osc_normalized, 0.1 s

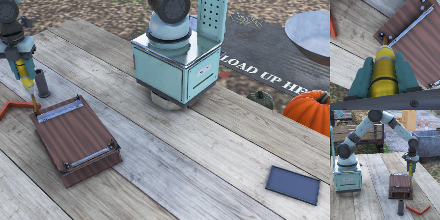R 465 -216 247, -1 0 -100, -67 74 0, 33. Camera 835 708 871, -56 -51 -66, -67 75 -1

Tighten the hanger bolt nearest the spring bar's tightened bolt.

[-0.001, 0.001, -0.011, 0.000, 0.000, 0.000, 0.97]
